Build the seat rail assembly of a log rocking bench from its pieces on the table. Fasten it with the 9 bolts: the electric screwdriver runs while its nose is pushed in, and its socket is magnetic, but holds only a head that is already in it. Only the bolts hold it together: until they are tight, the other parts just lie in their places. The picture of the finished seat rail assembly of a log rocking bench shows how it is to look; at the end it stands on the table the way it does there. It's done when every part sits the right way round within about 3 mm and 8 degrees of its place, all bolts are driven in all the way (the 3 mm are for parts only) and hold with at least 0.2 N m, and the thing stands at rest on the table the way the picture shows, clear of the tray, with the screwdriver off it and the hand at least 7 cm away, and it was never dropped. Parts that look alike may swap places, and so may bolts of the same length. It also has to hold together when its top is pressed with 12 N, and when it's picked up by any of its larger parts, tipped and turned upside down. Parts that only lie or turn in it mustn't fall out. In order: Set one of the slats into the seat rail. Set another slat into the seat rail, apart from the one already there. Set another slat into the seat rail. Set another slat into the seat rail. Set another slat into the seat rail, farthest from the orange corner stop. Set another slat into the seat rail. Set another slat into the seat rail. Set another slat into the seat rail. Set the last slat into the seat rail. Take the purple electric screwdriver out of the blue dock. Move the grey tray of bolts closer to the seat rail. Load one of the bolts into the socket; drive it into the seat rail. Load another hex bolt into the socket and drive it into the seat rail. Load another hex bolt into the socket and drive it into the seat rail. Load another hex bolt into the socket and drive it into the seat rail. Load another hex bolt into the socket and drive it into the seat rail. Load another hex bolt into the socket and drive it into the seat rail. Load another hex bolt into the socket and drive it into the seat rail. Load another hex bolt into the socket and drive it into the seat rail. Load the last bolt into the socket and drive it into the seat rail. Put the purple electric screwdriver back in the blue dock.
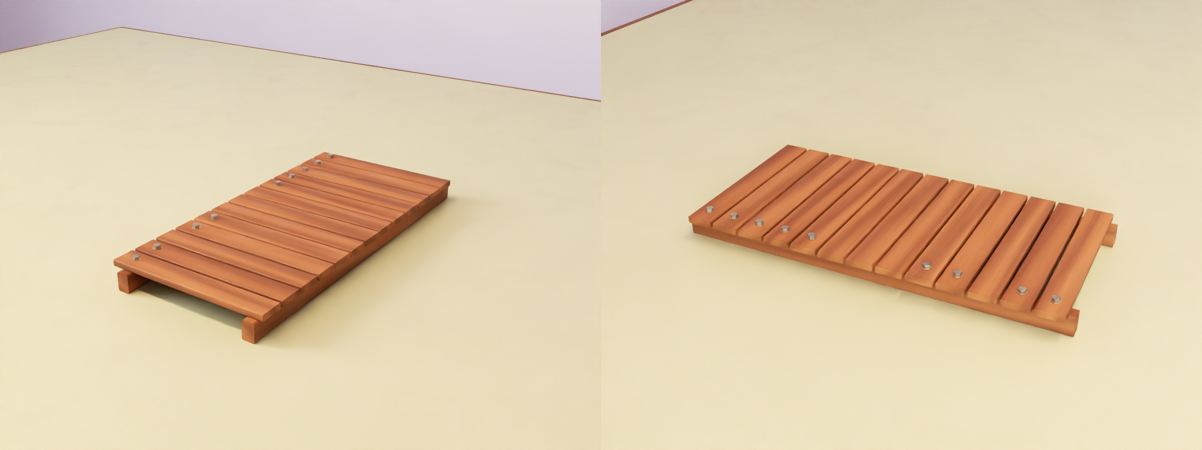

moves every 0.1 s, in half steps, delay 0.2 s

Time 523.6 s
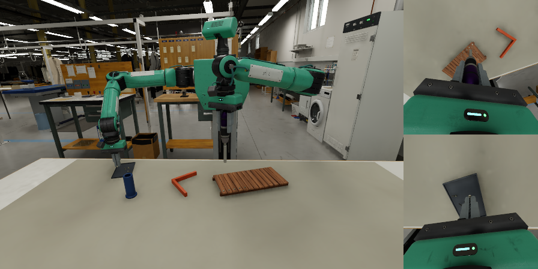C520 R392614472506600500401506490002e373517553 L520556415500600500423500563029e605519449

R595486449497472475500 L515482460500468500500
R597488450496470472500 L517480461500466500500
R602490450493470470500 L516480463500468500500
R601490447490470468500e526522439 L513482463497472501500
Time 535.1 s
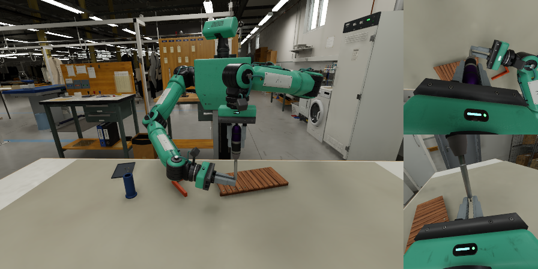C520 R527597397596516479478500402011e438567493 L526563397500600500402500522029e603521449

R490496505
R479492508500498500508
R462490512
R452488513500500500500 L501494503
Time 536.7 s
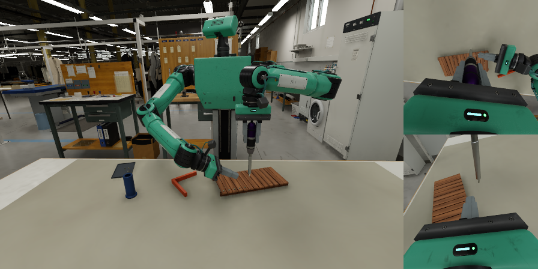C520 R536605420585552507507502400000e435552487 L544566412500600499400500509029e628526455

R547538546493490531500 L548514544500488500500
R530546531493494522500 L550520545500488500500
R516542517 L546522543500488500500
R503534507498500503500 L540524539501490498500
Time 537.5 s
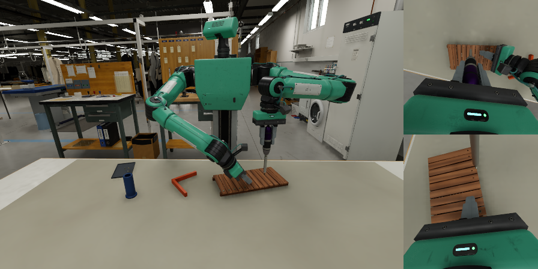C520 R548621431566574511517499401000e445547481 L563577429500600500400500493029e649531466

L499524502
R501508503 L497518501
L497508501
hold
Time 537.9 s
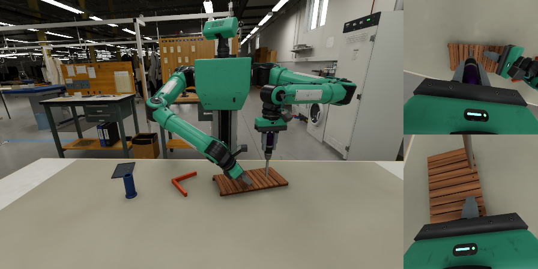C520 R548621431566574511517499401000e445547481 L565584430500600500400500492029e650534467

L500496500
hold
hold
hold
hold
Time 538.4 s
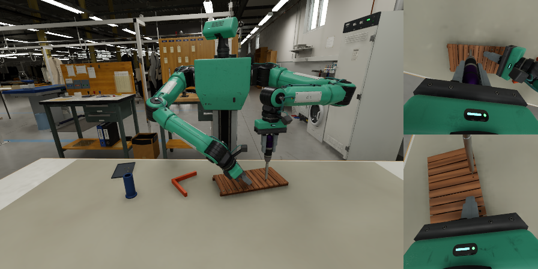C520 R548621431566574511517500401000e445547481 L565584430500600500400500492029e650534467

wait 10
L499498502
L499504502
L499508502e498498499
L499510502
L498506499500498500500
L499506502
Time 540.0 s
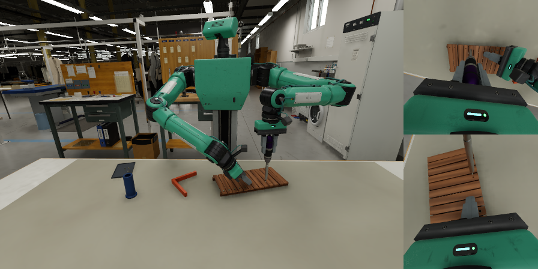C520 R548621431566574511517500401000e445547481 L565586430500600500400500492029e650534467

L499502502
hold
L499498502
hold
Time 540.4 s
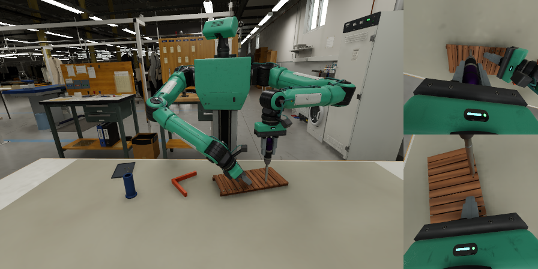C520 R548621431566574511517500401000e445547481 L565587430500600500400500491029e650534467

hold
hold
hold
hold
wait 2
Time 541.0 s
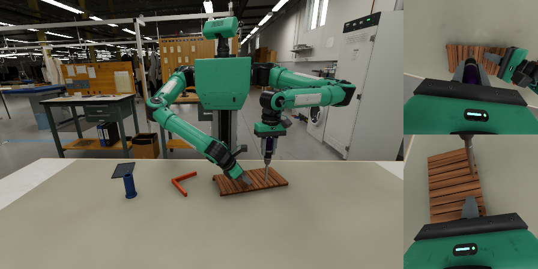C520 R548621431566574511517500401000e445547481 L565587430500600500400500491029e650534467

L499500502
L499502502
L500504500
L500502500
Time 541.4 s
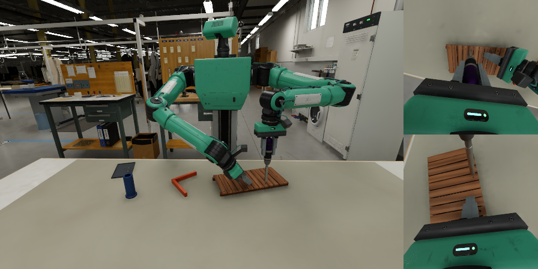C520 R548621431566574511517500401000e445547481 L565588430500600500400500491029e650535467

L499502502
L499504502
hold
L499506502
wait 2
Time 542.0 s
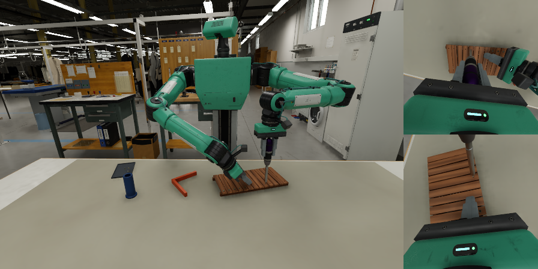C520 R548621431566574511517499401000e445547481 L565588430500600500400500491029e649535467

hold
hold
hold
hold
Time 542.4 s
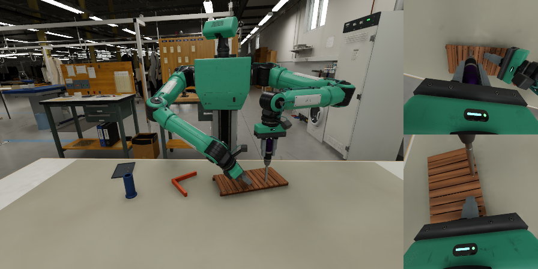C520 R548621431566574511517499401000e445547481 L564589430500600500400500491029e649535467

L500502500
L500496500
L500494500
L499494502
L499492502
hold
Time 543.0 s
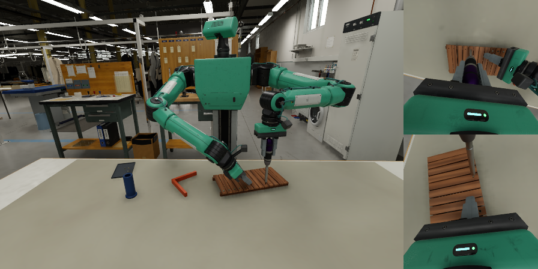C520 R548621431566574511517500401000e445547481 L565588430500600500400500491029e649535467

hold
hold
hold
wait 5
L499498502
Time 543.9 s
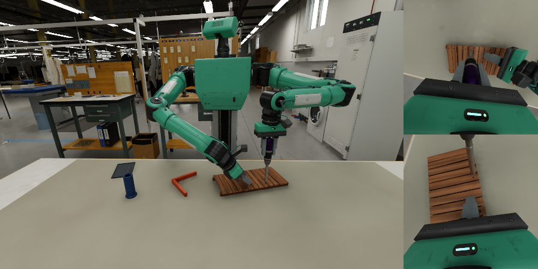C520 R548621431566574511517500401000e445547481 L565588429500600500400500491029e650534467

L499502502
L498504503
L499504502
hold
L499502502
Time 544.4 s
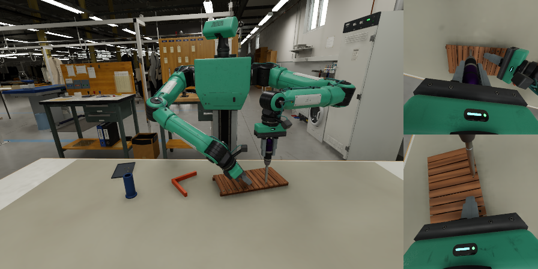C520 R548621431566574511517500401000e445547481 L565588430500600500400500491029e649535467

L499500502
hold
L500498500
hold
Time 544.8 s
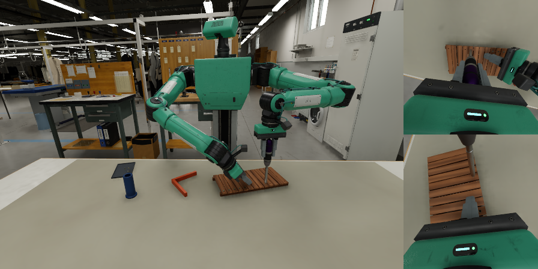C520 R548621431566574511517500401000e445547481 L565589430500600500400500491029e649535467

L499498502
hold
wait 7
L499502502
L499506502
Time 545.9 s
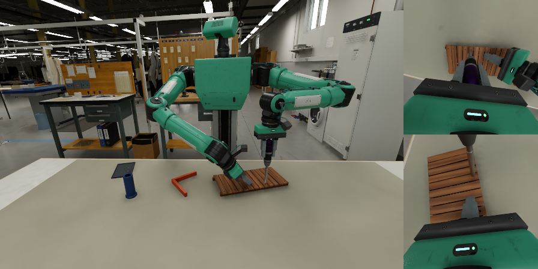C520 R548621431566574511517500401000e445547481 L565589430500600500400500491029e649535468

L499510502
L499512502
hold
hold
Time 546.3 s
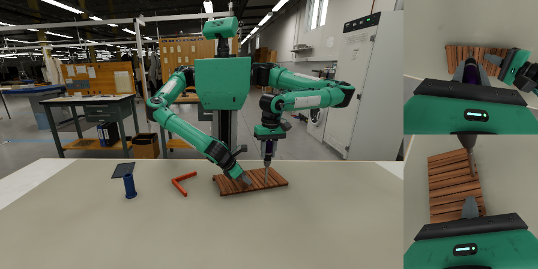C520 R548621431566574511517499401000e445547481 L564591430500600500400500491029e649536468

hold
L499508502
hold
L499508502
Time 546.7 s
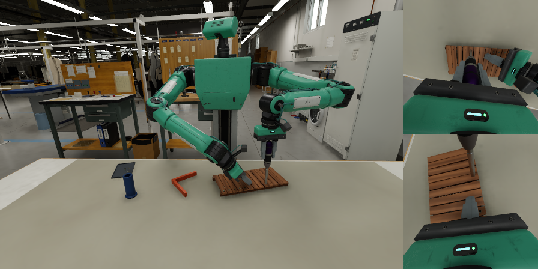C520 R548621431566574511517499401000e445547481 L565591430501600500400501491029e649536467

hold
L499508502
L499510502
hold
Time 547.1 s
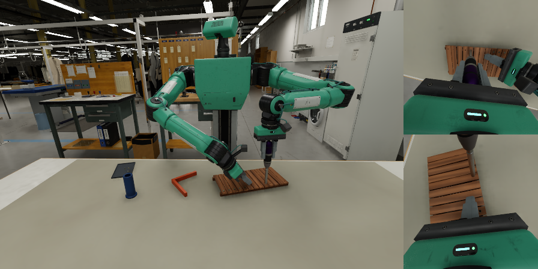C520 R548621431566574511517499401000e445547481 L565591430501600500400501491029e649536467

L499508502
hold
hold
L499510502
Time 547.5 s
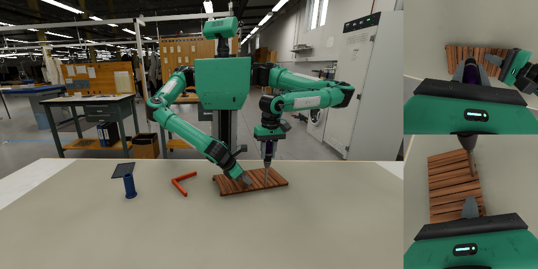C520 R548621431566574511517499401000e445547481 L565591430501600500400501491029e649536467

hold
L499508502
hold
hold
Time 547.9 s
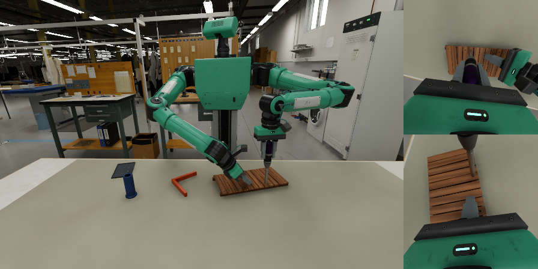C520 R548621431566574511517499401000e445547481 L565591430501600500400501491029e649536467

L499510502
hold
hold
hold
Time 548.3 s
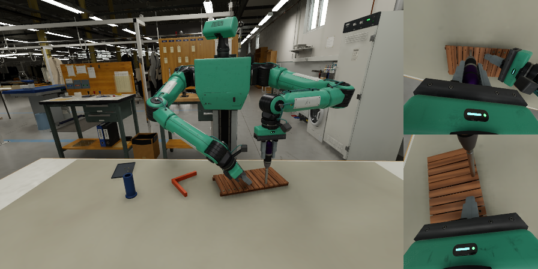C520 R548621431566574511517499401000e445547481 L565591430501600500400501491029e649536467

L499508502
hold
L499510502
hold
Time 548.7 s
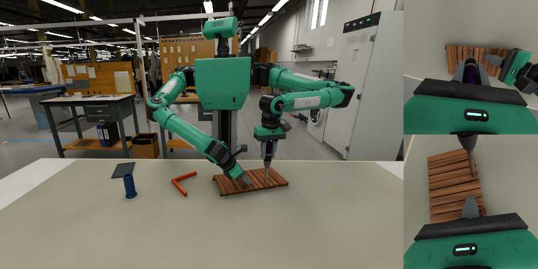C520 R548621431566574511517499401000e445547481 L565591430501600500400501491029e649536467

hold
L499508502
hold
hold
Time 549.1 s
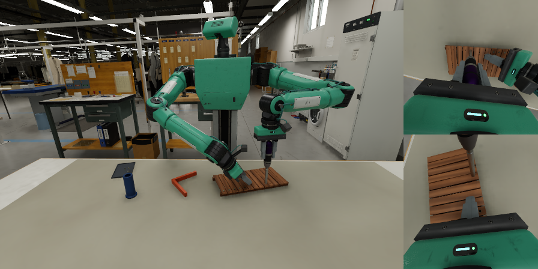C520 R548621431566574511517499401000e445547481 L565591430501600500400501491029e649536467

L499510502
hold
hold
hold
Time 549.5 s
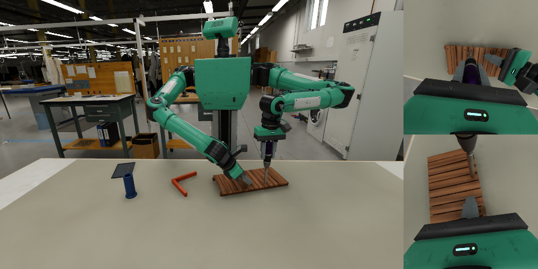C520 R548621431566574511517499401000e445547481 L565591429501600500400501490029e649536468

hold
L501510503
hold
hold
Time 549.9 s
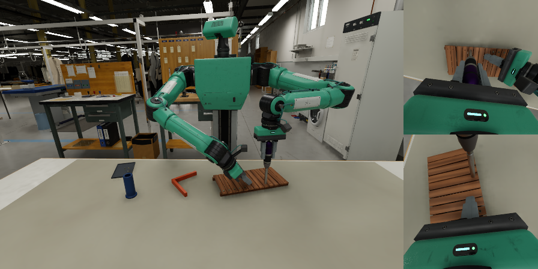C520 R548621431566574511517499401000e445547481 L564591430500600500400500491029e649536468

hold
hold
Le463660536
hold
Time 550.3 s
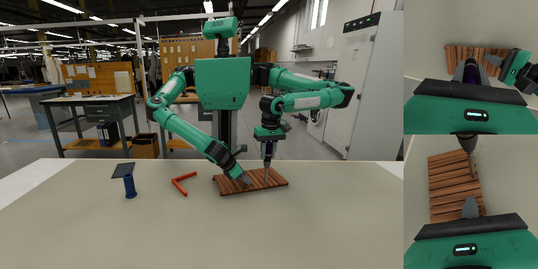C520 R548621431566574511517499401000e445547481 L564591430500600500400500491029e649536468

hold
L504510500
hold
hold
